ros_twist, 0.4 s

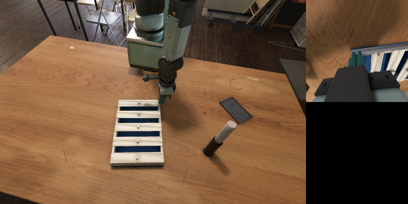R 303 110 62, 3 -7 -100, 95 31 0, 6. Camera 777 154 651, -61 -11 -79, -22 97 4

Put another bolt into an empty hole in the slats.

twist: {linear: {x: 0.000, y: -0.006, z: -0.001}, angular: {x: -0.03, y: -0.01, z: 0.00}}
gripper: {position: 0.000}
